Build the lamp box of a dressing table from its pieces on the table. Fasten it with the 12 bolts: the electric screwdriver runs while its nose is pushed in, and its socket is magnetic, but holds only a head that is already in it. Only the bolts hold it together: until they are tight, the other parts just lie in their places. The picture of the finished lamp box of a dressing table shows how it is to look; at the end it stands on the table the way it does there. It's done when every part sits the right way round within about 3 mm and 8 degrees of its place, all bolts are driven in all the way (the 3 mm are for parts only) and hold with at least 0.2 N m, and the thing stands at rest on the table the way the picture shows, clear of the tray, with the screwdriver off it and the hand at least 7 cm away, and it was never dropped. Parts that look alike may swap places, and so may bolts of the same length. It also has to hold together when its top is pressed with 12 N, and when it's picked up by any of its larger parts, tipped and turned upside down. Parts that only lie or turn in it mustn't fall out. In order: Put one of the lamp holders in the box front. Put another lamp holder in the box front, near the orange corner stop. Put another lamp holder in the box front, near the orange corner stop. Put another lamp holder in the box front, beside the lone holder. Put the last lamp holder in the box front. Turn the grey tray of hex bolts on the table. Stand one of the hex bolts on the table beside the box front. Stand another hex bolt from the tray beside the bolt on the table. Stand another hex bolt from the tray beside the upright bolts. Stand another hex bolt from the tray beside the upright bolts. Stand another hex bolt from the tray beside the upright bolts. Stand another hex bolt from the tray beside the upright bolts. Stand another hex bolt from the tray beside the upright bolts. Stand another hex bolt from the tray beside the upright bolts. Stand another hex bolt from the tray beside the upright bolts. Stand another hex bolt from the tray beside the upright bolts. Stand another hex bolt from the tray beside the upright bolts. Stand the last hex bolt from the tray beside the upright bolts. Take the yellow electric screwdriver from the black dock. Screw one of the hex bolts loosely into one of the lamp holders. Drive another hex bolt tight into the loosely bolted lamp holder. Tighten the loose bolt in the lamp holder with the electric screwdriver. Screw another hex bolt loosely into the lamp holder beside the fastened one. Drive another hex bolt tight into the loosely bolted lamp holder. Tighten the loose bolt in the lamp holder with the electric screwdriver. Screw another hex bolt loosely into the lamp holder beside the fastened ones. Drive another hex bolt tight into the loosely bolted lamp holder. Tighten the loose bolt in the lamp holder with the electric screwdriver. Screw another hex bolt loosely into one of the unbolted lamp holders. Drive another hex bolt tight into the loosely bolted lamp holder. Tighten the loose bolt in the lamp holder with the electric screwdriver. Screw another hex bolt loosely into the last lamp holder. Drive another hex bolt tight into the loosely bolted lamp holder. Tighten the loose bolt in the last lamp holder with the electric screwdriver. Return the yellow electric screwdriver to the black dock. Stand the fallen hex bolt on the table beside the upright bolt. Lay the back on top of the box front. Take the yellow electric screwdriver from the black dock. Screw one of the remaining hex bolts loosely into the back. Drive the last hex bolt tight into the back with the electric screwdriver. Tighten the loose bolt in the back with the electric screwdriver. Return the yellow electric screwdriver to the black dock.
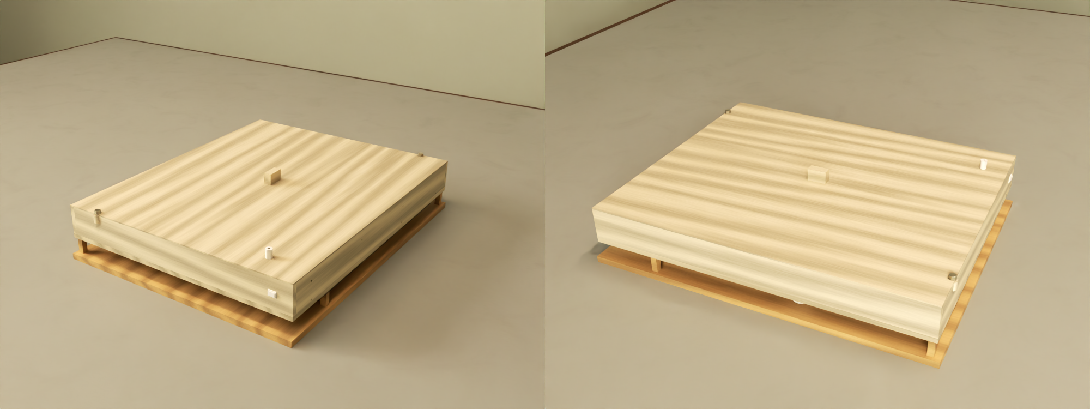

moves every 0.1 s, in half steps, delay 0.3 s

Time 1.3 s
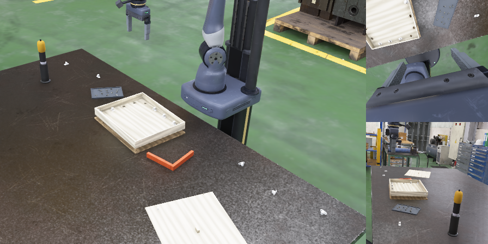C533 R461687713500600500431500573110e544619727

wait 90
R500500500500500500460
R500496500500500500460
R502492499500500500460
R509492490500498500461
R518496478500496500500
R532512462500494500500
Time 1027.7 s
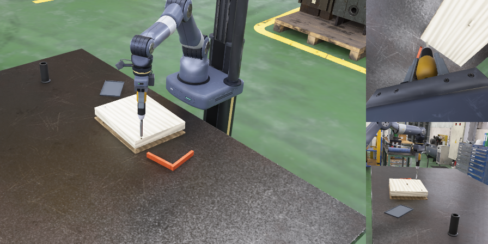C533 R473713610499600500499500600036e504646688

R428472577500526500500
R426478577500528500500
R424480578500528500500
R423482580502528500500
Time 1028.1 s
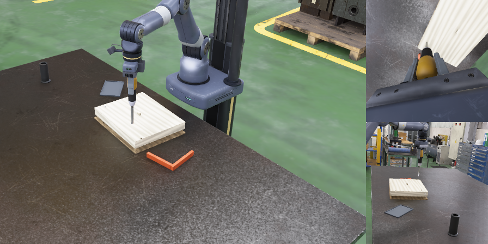C533 R462705621500600500513500599036e500641696

R425484581502526500500
R428484577500526502500
R426486577500526502500
R426486577500526500500
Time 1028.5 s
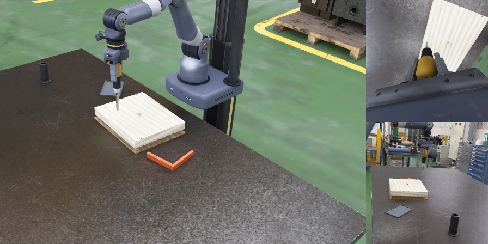C533 R445701638500600500533500594036e495637706

R425486581500528500500
R427486579500528500500
R427486579502526500500
R425488579502526500500
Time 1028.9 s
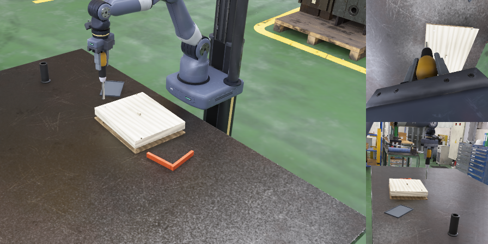C533 R429699655500600500551500586036e490635713

R425490579500528502500
R425494579500528502500
R428496577500526500500
R434504570500524500500
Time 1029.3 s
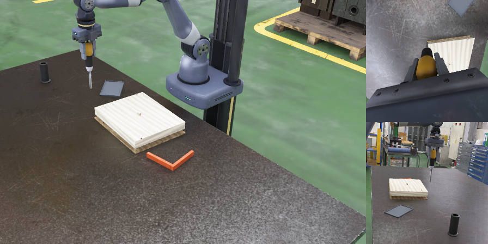C533 R413696672500600501568499573036e483637719

R442510562500522500500
R462516540502514500500
R478520523501508502500
R491514512500504502500
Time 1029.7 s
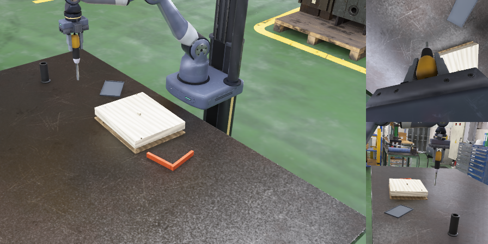C533 R397697688500600500581500558036e473641724

R499506506
R501502502
hold
hold
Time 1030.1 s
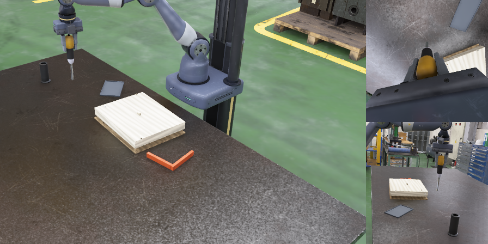C533 R390701695500600501586500552036e469644726

hold
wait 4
R502496500 B500494500
B500482500
B500469500
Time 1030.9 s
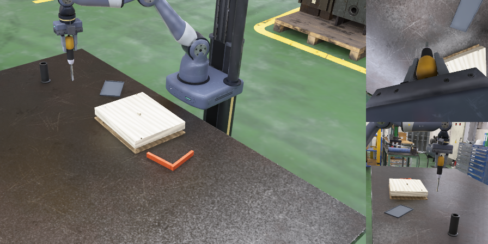C533 R390701695500600501586500552036e469644726

B499458500
B499450500
B499443501
B500439501
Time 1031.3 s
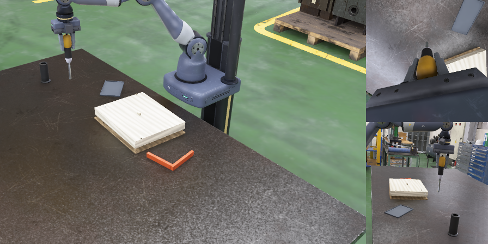C533 R386701699500600501586500552036e464644731

B500436500
B499437500
B499440500
B499446500
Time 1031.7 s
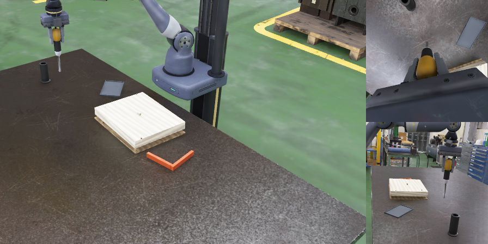C533 R369701717500600501586500552036e448644748

B500455500
B500465501
B500477500
B500489500
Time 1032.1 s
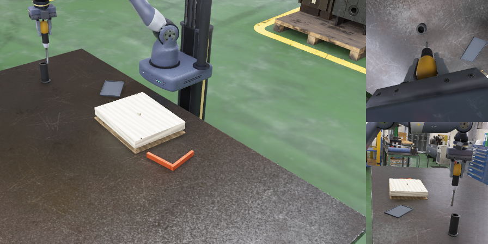C533 R351701737500600500586500552036e430644768

hold
hold
hold
hold
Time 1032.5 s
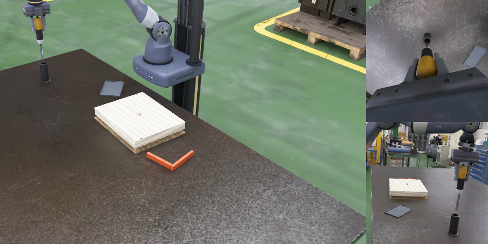C533 R344701745500600500586500552036e423644776

hold
hold
hold
hold
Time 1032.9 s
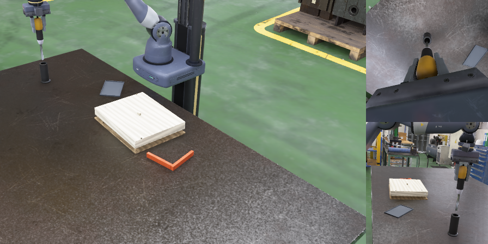C533 R344701744500600501585500552036e423644775

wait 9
R501500502
R501512506
R502524509
R502532507
R501538502
R501542502
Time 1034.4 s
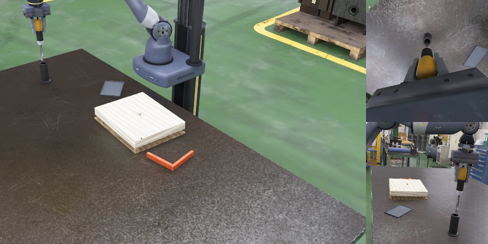C533 R344704745500600501585500552036e423644776

R501540502
R502538500
R502540500
R502542500
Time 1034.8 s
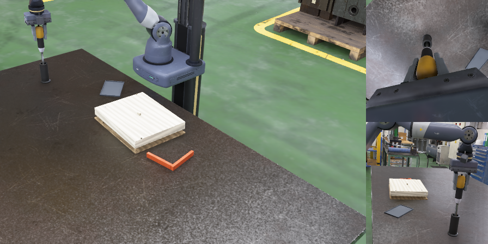C533 R344713745500600501585500552036e423644776

R502538500
R502528500
R501518502
R501514502
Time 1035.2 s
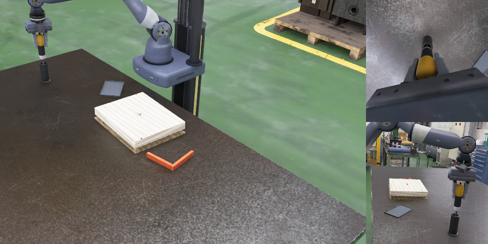C533 R344723745500600501585500552036e421646775

R504512501
R502508500
R502504500
R501504502
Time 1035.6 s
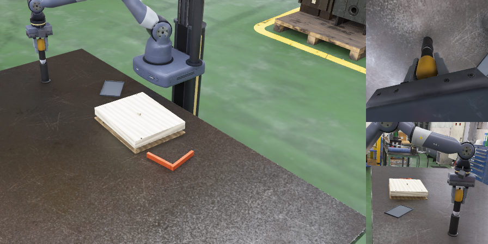C533 R344728745500600501585500552036e420647775

R501504502
hold
hold
hold
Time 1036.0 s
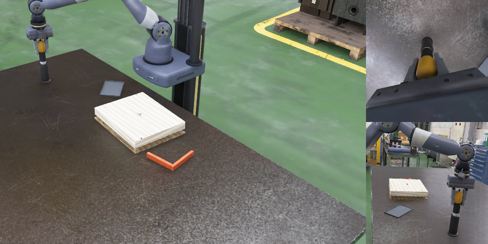C533 R344730745500600500585500552036e420647775

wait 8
R501500502502500500526
hold
R502500500
hold
hold
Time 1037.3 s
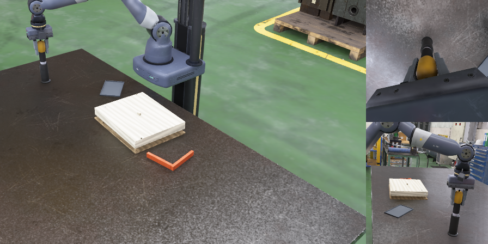C533 R344730745500600501585500552041e420647775

hold
hold
hold
hold
hold
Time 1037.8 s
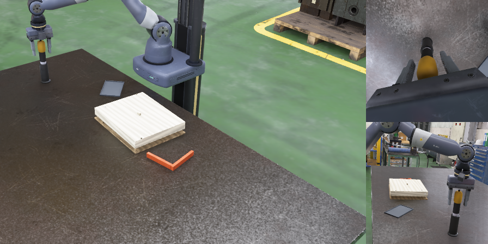C533 R344730745500600501585499552062e420648774

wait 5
R502496499
R505494495
R512490484
R519482474
R523468464
R526452459
R519440472
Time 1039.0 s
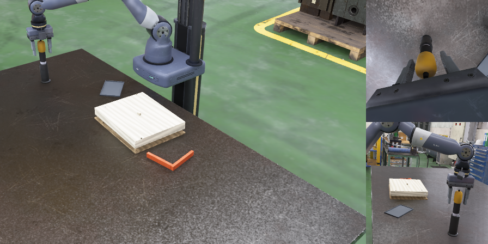C533 R346729743500600501585499552062e421647774

R508432492
R501442502
R501458502498500500500
R501476502
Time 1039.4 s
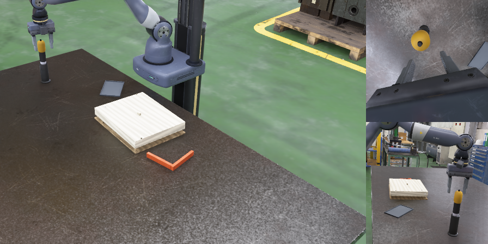C533 R350718736500600501585499552062e425644771

R501486502
R502494500
hold
hold
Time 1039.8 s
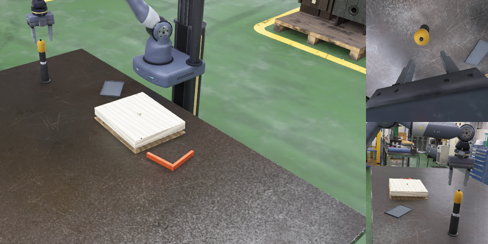C533 R350710736500600500585500552062e426643772

hold
hold
hold
hold
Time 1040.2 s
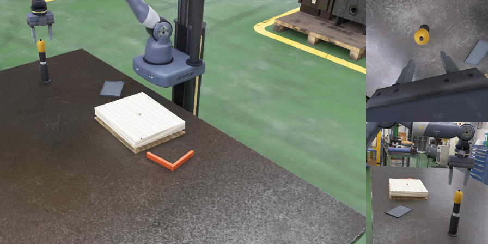C533 R350709736500600500585500552062e426643772

hold
hold
hold
hold
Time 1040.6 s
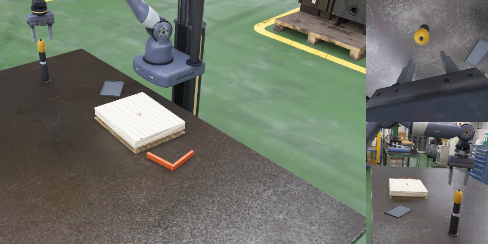C533 R350709736500600500585500552062e426643772

done
